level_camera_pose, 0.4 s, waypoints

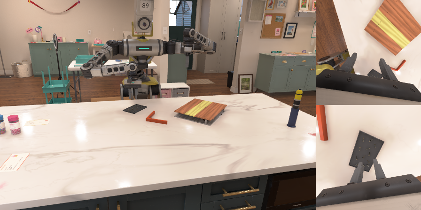R -156 475 1459, 0 100 0, -100 0 -7, 30. L 204 266 1559, 0 100 0, -14 0 -99, 66. Base. Camera 559, 1 34 94, 100 -2 0
R461619615500600500400500493030 L551566640500600500486500401066 B500500500

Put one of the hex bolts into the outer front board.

R459621616500600500417500445010
